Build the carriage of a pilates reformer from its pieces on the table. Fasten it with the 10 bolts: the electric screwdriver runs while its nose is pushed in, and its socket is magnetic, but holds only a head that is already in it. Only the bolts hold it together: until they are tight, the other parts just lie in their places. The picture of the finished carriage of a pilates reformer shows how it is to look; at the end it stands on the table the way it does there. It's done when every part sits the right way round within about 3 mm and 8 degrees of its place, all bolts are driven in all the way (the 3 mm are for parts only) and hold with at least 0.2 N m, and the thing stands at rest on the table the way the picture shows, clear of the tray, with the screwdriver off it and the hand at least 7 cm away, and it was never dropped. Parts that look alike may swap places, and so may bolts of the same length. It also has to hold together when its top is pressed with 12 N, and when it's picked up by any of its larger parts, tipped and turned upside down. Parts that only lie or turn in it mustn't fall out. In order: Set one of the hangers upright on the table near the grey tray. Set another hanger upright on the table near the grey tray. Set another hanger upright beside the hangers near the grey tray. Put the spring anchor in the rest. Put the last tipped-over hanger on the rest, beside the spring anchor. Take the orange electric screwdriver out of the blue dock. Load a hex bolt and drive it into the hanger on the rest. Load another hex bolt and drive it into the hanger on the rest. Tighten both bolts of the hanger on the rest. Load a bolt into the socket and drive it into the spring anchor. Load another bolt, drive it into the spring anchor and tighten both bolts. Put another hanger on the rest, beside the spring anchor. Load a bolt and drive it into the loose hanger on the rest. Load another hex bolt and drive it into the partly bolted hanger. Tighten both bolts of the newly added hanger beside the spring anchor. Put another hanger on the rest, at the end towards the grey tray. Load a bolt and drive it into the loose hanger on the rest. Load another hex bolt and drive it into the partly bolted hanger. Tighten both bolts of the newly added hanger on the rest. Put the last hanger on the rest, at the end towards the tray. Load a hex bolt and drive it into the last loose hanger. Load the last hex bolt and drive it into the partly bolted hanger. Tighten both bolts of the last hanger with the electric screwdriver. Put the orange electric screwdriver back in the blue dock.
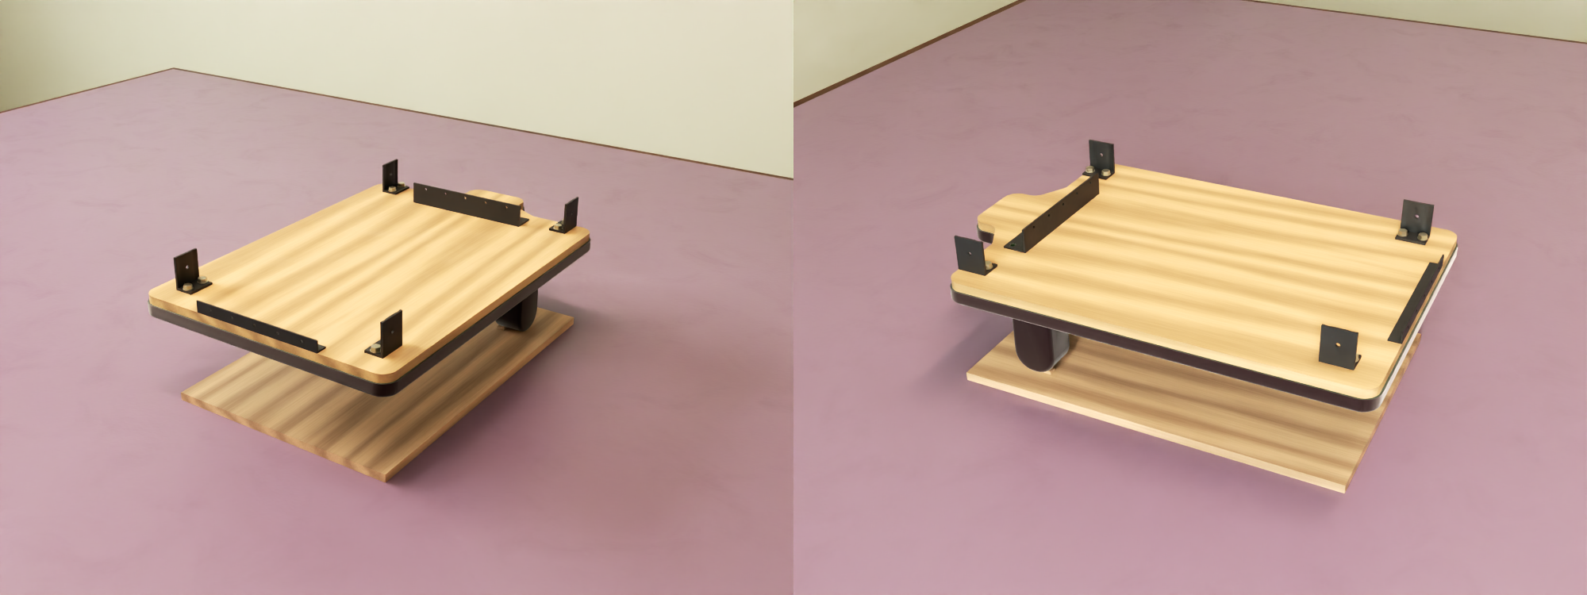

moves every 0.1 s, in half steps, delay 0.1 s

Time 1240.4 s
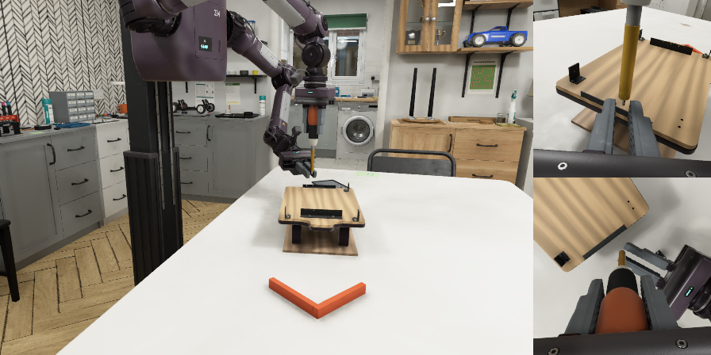C514 R535537531500600499421500562034e488439481 L535569531535524410407499463012e517498644

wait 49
L496498500
L494498504
R496496498500498500500 L494498508
L492496514
